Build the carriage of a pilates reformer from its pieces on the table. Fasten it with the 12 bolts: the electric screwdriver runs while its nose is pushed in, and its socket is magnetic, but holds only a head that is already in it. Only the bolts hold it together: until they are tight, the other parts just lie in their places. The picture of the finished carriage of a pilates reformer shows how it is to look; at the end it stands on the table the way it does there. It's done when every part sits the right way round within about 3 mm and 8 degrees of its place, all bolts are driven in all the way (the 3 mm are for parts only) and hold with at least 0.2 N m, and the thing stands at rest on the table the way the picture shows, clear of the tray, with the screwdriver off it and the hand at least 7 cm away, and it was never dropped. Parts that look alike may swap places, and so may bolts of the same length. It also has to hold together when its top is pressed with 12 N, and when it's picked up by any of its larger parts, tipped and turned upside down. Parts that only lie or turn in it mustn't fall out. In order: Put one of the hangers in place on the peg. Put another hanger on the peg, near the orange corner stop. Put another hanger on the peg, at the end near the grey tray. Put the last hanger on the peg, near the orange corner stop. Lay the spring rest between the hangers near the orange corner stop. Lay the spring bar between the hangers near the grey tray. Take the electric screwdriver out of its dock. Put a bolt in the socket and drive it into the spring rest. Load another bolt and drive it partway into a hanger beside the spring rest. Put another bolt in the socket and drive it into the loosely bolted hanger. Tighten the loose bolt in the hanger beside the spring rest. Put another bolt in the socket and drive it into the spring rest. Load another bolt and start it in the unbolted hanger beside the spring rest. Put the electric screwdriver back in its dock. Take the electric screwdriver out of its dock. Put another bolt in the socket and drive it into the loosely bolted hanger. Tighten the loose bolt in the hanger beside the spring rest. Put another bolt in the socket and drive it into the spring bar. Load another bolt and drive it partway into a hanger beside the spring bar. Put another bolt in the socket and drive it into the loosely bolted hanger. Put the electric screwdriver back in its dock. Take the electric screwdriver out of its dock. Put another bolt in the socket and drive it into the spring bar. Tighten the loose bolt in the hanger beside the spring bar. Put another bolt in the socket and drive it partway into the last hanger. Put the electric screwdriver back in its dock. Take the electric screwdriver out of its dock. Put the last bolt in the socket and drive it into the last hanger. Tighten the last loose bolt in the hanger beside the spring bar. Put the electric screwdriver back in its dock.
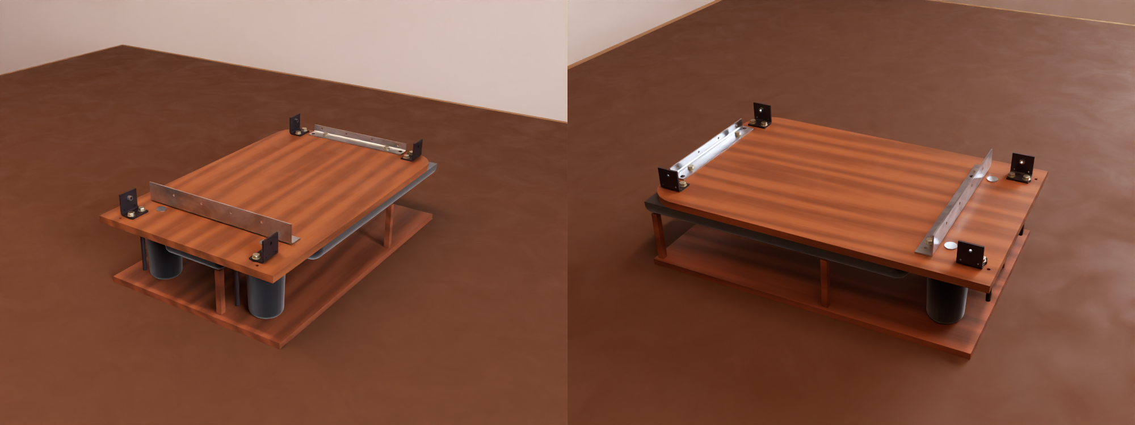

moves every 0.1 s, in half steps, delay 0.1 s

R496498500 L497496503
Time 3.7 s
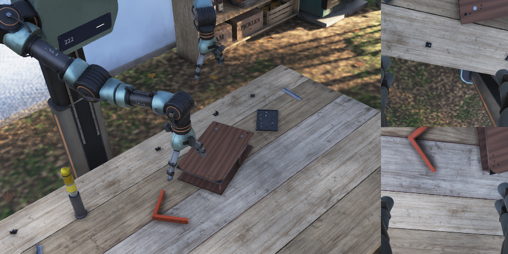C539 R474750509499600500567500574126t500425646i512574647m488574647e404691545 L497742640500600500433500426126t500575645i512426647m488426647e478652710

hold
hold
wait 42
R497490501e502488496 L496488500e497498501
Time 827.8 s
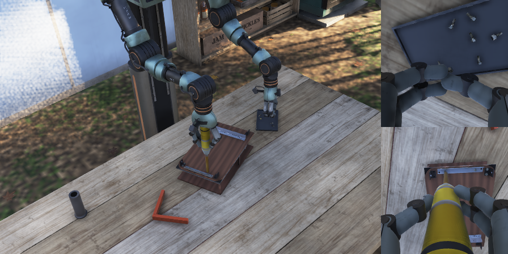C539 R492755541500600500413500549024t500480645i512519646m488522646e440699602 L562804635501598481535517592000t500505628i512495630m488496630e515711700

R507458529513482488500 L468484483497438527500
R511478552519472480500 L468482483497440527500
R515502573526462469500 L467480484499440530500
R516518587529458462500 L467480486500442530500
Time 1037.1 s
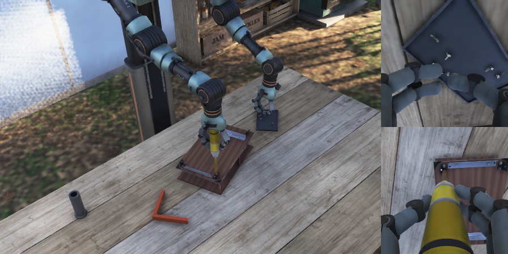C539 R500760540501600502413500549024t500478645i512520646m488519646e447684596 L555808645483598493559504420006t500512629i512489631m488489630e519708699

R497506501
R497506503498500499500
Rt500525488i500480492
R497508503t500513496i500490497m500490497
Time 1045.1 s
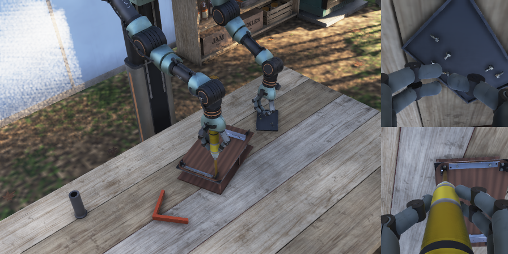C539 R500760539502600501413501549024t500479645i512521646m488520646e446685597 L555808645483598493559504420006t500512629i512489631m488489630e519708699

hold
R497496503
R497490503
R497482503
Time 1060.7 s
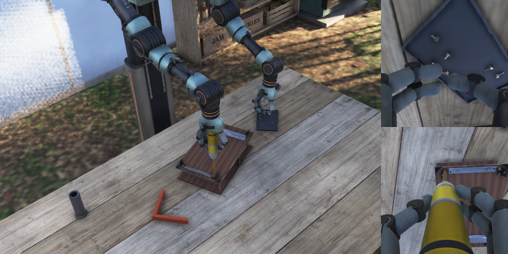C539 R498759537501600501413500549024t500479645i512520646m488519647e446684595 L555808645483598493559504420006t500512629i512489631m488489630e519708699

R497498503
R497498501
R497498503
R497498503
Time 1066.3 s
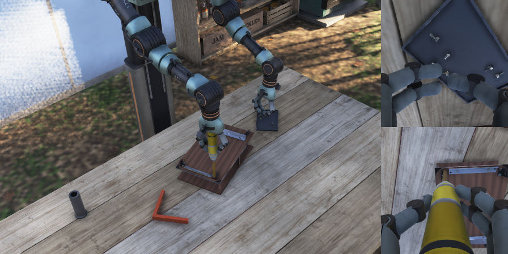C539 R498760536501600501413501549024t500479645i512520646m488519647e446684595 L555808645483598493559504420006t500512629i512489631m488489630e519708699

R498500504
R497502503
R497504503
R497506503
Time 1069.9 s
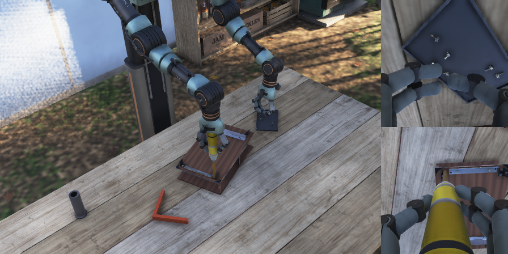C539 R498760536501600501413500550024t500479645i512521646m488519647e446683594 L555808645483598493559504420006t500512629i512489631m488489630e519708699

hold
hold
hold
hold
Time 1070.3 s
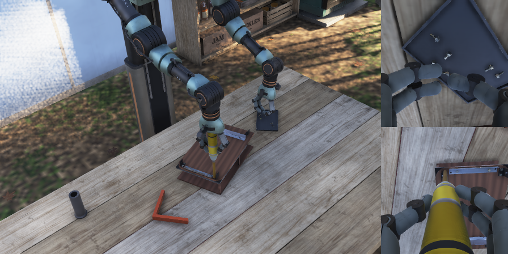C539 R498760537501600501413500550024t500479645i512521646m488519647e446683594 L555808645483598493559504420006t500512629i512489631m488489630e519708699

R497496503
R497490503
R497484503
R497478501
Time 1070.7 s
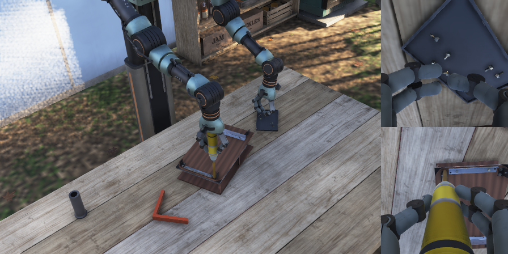C539 R498760537501600501413500550024t500479645i512521646m488519647e446684595 L555808645483598493559504420006t500512629i512489631m488489630e519708699

R497474503
R497466503
R499460502
R499458502
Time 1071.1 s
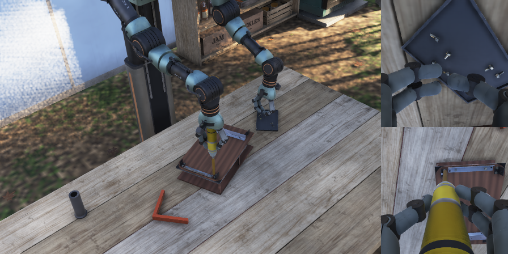C539 R498753537501600501413500550024t500479645i512521646m488519647e445685596 L555808645483598493559504420006t500512629i512489631m488489630e519708699

R498466504
R497480503
hold
hold
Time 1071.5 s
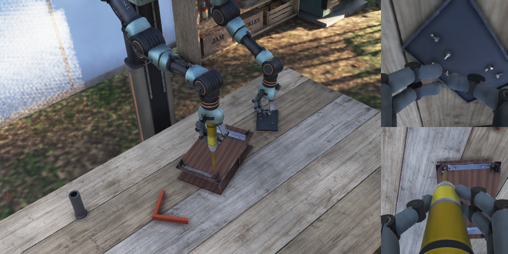C539 R498749537501600501413500550024t500479645i512521646m488519647e445686597 L555808645483598493559504420006t500512629i512489631m488489630e519708699

hold
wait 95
L499500502
L502510505
L508520508
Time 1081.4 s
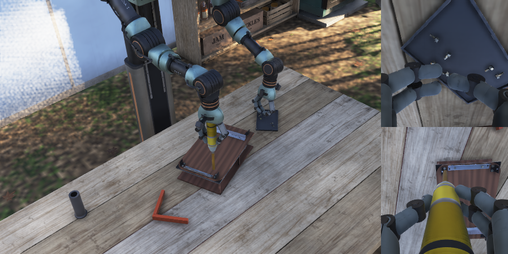C539 R498749537501600501413500550024t500479645i512521646m488519647e445686596 L555809645483598493559504420006t500512629i512489631m488489630e519708698

R499496502 L506520507
L503516503
L498512504
L497508501499500497500t500496500i500504500m500504500
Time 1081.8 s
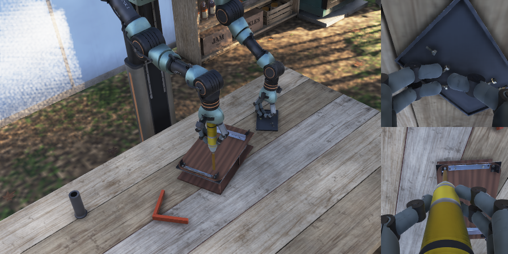C539 R498750536501600501413500550024t500479645i512521646m488519647e445685596 L556813646483598493559504420006t500512629i512489631m488489630e523706695

L495504502t500495500i500505500m500505500
Lm500505500
Lt500496500i500504501m500504500
Lt500499499i500500501m500501499
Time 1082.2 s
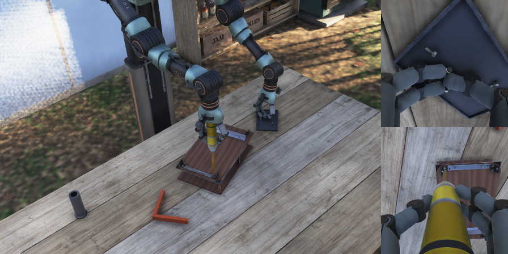C539 R498750537501600501413500550024t500479645i512521646m488519647e445685596 L556814646484598492559503420000t500507629i512494630m488495631e523706694

Lt500497498i500502499m500502498
Lm500503498
hold
Lm500501500
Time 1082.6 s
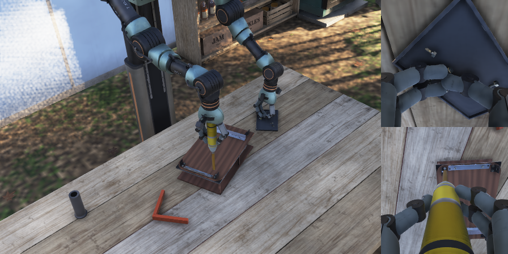C539 R498750536501600501413500550024t500479645i512521646m488519647e445685596 L556814646484598492559503420000t500505628i512495629m488496629e523706694

Lt500499500i500501500
Lm500501500
hold
hold
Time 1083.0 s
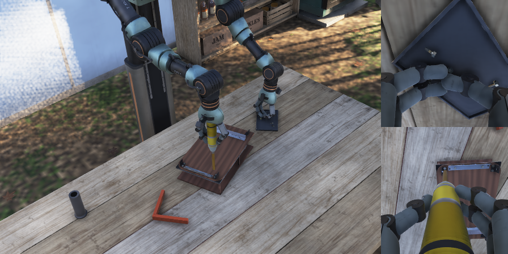C539 R498750537501600501413500550024t500479645i512521646m488519647e445685596 L556814646484598492559503420000t500505628i512495629m488496630e523706694

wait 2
L499496502
L499490502
L497484501
L495478502
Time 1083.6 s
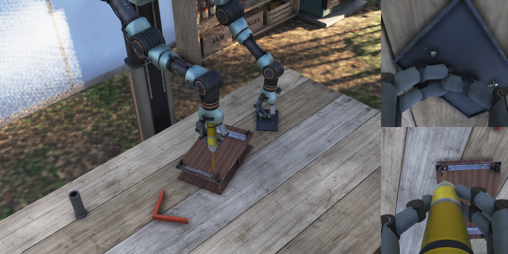C539 R498750536501600501413500550024t500479645i512521646m488519647e445685596 L556813646484598492559503420000t500505628i512495629m488496630e522707696

L494472500
L492472499
L493478497
hold
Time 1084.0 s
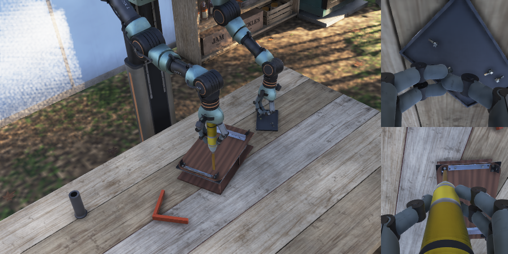C539 R498750537501600501413500550024t500479645i512521646m488519647e445685596 L555808645484598492560503420000t500505628i512495629m488496630e518709700

hold
hold
hold
hold
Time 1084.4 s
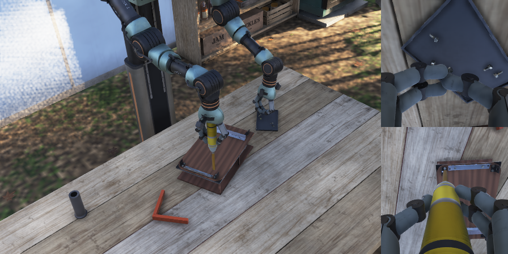C539 R498750537501600501413500550024t500479645i512521646m488519647e445685596 L555807645484598492559503420000t500505628i512495629m488496630e518709700

hold
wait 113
R498492506 L497496501500502500500
R497482514504496495500 L493490497496514500500
R497476527508490490500 L487484490491528501500
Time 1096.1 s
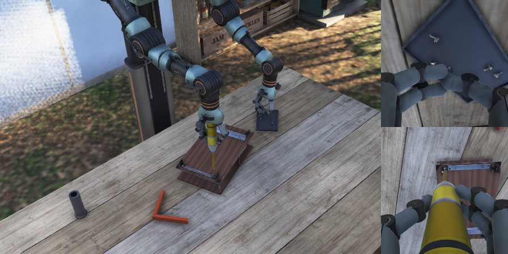C539 R498749537501600502413500549024t500479645i512521646m488519647e444687597 L555807645484598492558503419000t500505628i512495629m488496630e518709700

R498486553518480482500 L479482487486544503500
R498504577527470472500 L475480483480554501500
R496514589528466464500 L472478480478560500500
R493516595526466459500 L468478478477562499500
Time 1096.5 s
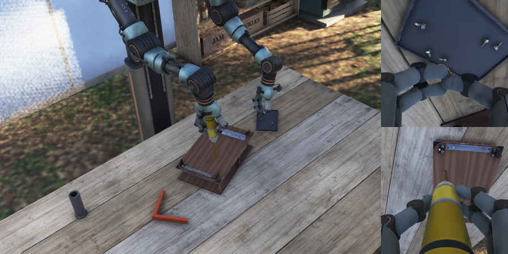C539 R499748550516597518406509534024t500479645i512521646m488519647e436695603 L550804641480597487526493404000t500505628i512495629m488496630e515710702

R491516596525468456500 L468478478475562498500
R491514596524470453500 L469480481475562498500
R487512594521474450500 L473480482473560497500
R486510596518476447500i500479492 L473478482472560495500
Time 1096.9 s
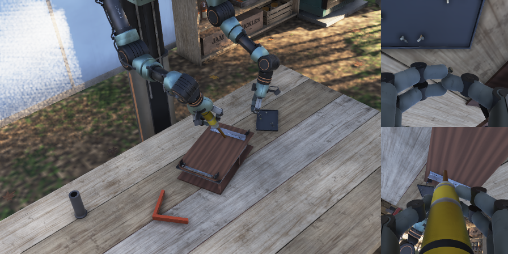C539 R498752571540582540408537516024t500479645i512521646m488519647e423705612 L544799636473594481480475405000t500505628i512495629m488496630e512710702

R486514598515478443500 L470478483470560494500
R486520598513482443500 L469476481470560494500
R491534585510490450500 L471476481471560492500
R498546568505494461500 L472476484469560491500
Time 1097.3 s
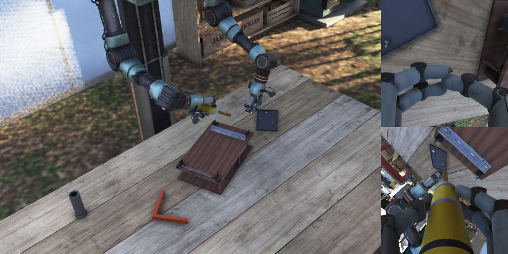C539 R495755592562556555430570509024t500479645i512521646m488519647e410711624 L537794632467591474440458432000t500505628i512495629m488496630e510711703

R502544542503498477500 L473478487467558491500
R503534523501500492500 L474478485467556491500
R504518512 L476478486465554490500
L475480487468550489500
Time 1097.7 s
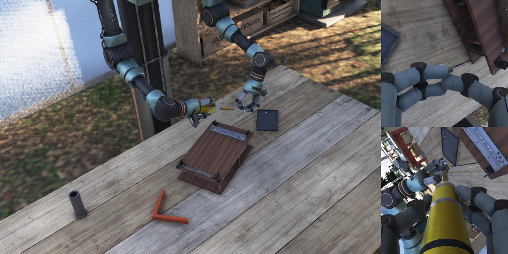C539 R496764600569545556440580509024t500479645i512521646m488519647e410712627 L531790628460586468416452476000t500505628i512495629m488496630e507712704

L478486491474540489500
L485492494482528492500
L493496497490514498500
hold
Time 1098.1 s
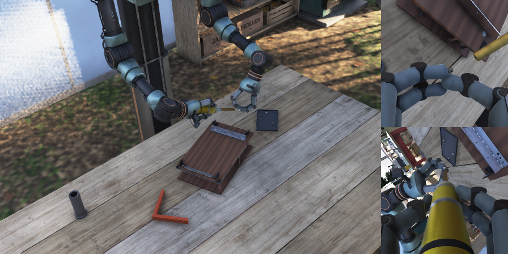C539 R496764601569545556440580509024t500479645i512521646m488519647e410712627 L527787626457583465410456507000t500505628i512495629m488496630e506712704

L499498502500500500500
hold
hold
hold
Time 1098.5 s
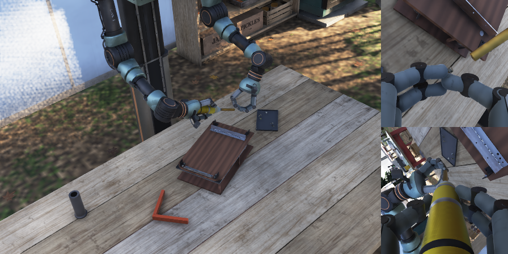C539 R496764601569545556440580509024t500479645i512521646m488519647e410712627 L527787626456583465410456508000t500505628i512495629m488496630e506712704

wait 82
R501500503
R508502506
R513504510
R515506511
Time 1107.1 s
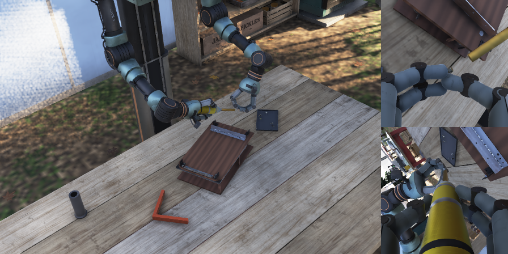C539 R498765601569545556440580509024t500479645i512521646m488519647e412711628 L527787626456583465410456508000t500505628i512495629m488496630e506712704

R513506512
R509502510
R504500506 L499496502
hold
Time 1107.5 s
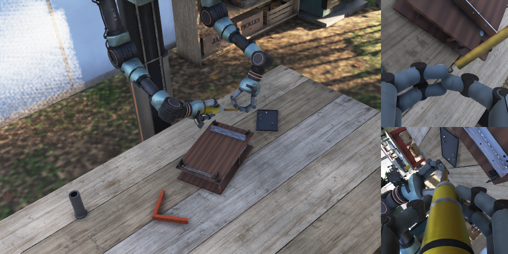C539 R500767603569545556440580509024t500479645i512521646m488519647e414711628 L527787626456583465410456508000t500505628i512495629m488496630e506712704

hold
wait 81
R499496502
R501496503
hold
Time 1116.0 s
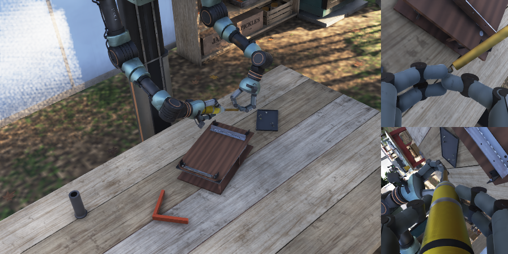C539 R501767603569545556440580509024t500479645i512521646m488519647e414711628 L527787626456583465410456508000t500505628i512495629m488496630e506712705

R501496503
R501498503
R500498504
R500498504492494492500
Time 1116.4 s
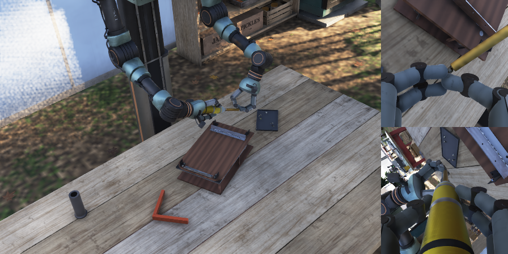C539 R501767603569545556440580509024t500479645i512521646m488519647e415711628 L527787626456583465410456508000t500505628i512495629m488496630e506712705

R502498505482488486500
R501498503477484482500
R500498504476484479500
R498498504476484479500
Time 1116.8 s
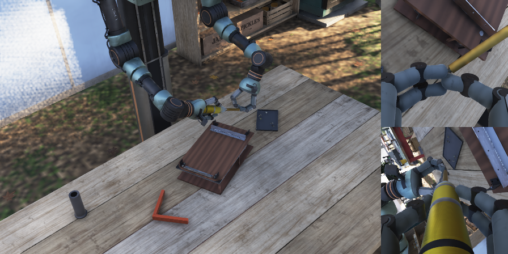C539 R502767604569545557451586490024t500479645i512521646m488519647e415711628 L528787626456583465410456508000t500505628i512495629m488496630e506712705

R498498504477484482500
R499498502477484482500
R501498503477484482500
R500498504477484482500
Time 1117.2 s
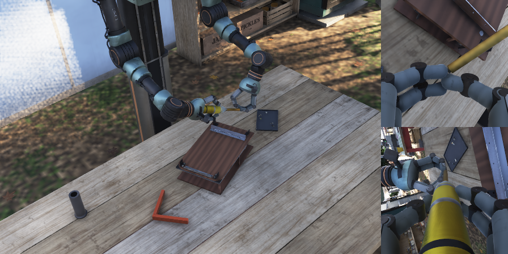C539 R502768604568546557465589470024t500479645i512521646m488519647e415711629 L528787626456583465410456508000t500505628i512495630m488496630e506712705

R498498504477484482500
R498498504492494492500
R499498502511508509500
R499496502523516518500
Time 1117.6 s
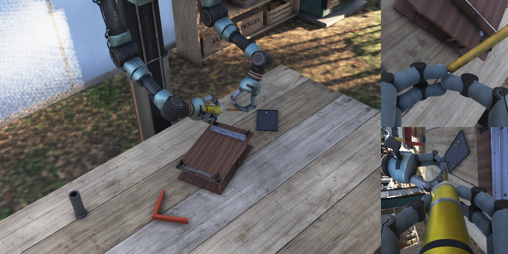C539 R502768605568546557470588463024t500479645i512521646m488519647e415711629 L528787626456583465410456508000t500505628i512495630m488496630e506712705

R499496502526518521500
R499498502528518522500
R499498502527516520500 L497500501
R499496502527516520500
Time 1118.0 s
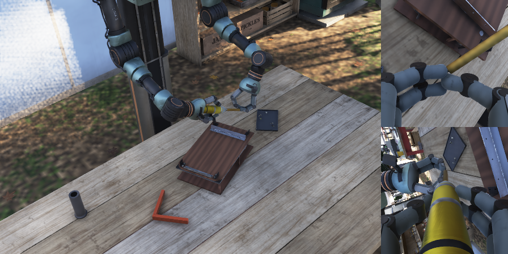C539 R502768604568546557453587487024t500479645i512521646m488519647e416711628 L527787626456583465410456508000t500505628i512495630m488496630e506712705

R499496502527518520500
R501496503527518520500
R501496503526518521500 Li500502500
R501496503526518521500
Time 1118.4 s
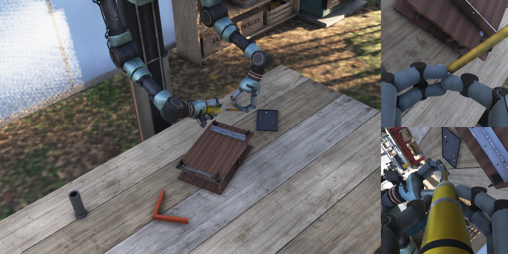C539 R502768604569546556439578511024t500479645i512521646m488519647e416711628 L527787626456583465410456508000t500505628i512495630m488496630e506712705

R499496502527518520500
R499498502527518520500 Lm500502499
R499498502527518520500 L497496501t500499499
R501496503527518520500
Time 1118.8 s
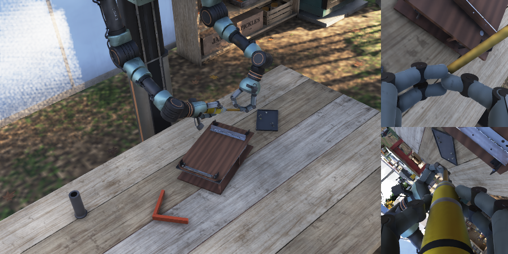C539 R502768604569545556431563534024t500479645i512521646m488519647e415711628 L528787626456583465410456508000t500505628i512495630m488496630e506712705

R501496503527518520500 L497500501
R501498503525518519500
R501498503527518520500 L497498501
R499496502518512514500
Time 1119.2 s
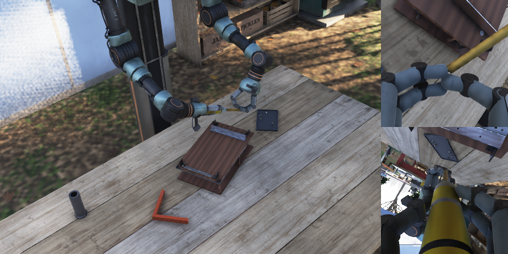C539 R503768604570545556428543555024t500479645i512521646m488519647e415711629 L528787626456583465410456508000t500505628i512495630m488496630e506712705

R497494501
R494494500494496493500
R491492496483488484500 L497498501
R486488492476484479500
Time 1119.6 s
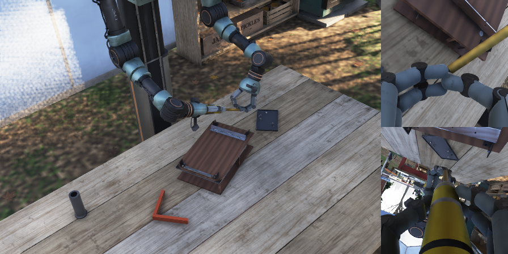C539 R502767603570545556428547552024t500479645i512521646m488519647e415711628 L527787626456583465411456508000t500506628i512496630m488496630e506712705

R485486489474482479500
R484488491476482479500 L499500502
R484488491476484479500
R489490495482488486500
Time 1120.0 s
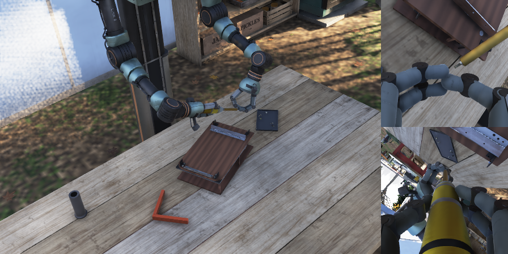C539 R499765601570545556432566532024t500479645i512521646m488519647e412711627 L527787626456583465410456508000t500505628i512497630m488496630e506712704

hold
R497498501
hold
hold
hold
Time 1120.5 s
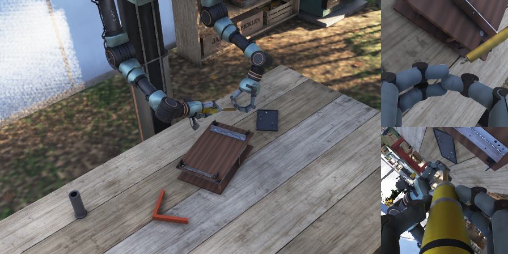C539 R498765601569545556433568528024t500479645i512521646m488519647e412711627 L527787626456583465410456508000t500505628i512497630m488496630e506712704

hold
hold
hold
hold
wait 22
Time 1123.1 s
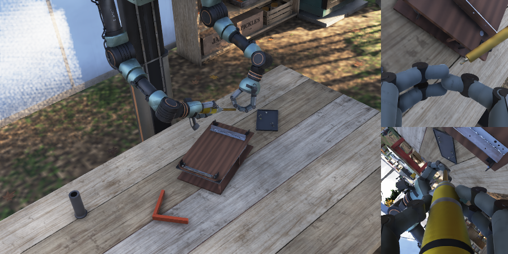C539 R498765601569545556433568528024t500479645i512521646m488519647e412711627 L527787626456583465410456508000t500505628i512497630m488496630e506712704

hold
hold
hold
hold
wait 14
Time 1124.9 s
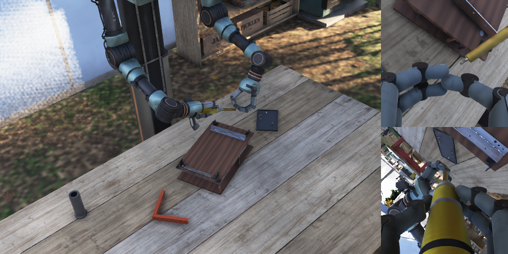C539 R498765601569545556433568528024t500479645i512521646m488519647e412711627 L527787626456583465410456508000t500505628i512497630m488496630e506712704

hold
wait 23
R499494502
R494478500498500504500
R482460497496498509500
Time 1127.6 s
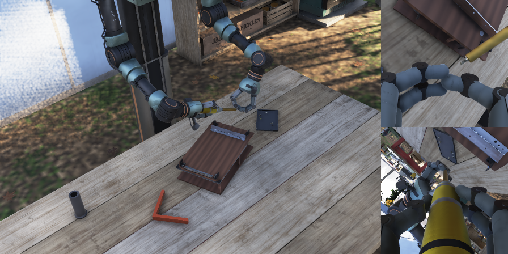C539 R498764601569545556432568528024t500479645i512521646m488519647e411712628 L527787626456583465410456508000t500505628i512497630m488496630e506712704

R456454486491498522500
R431456474484498539500
R413464464480500548500
R408472460479506552500
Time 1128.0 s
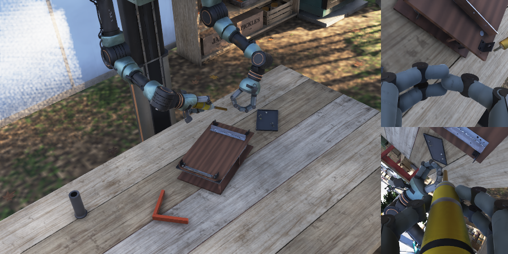C539 R487755596556564552419554522024t500479645i512521646m488519647e404712628 L527787626456583465410456508000t500505628i512497630m488496630e506712704

R406478455476512553500
R410478452475518550500
R411476453474524548500
R411474453470528546500
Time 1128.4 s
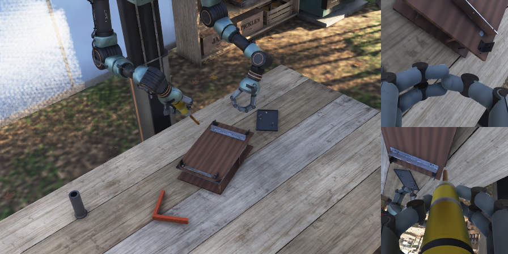C539 R466752586531589533406523525024t500479645i512521646m488519647e396711626 L527787626456583465410456508000t500505628i512497630m488496630e506712704

R412470455470532542500
R417470459470532537500
R435484469473528528500
R459500483482520518500
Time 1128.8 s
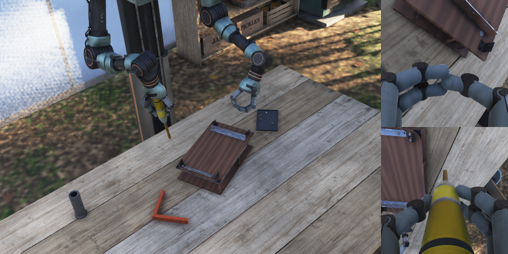C539 R448746575508599507410504544024t500479645i512521646m488519647e389710627 L527787626456583465410456508000t500505628i512497630m488496630e506712704

R480504492
R494500498497502503500
hold
hold
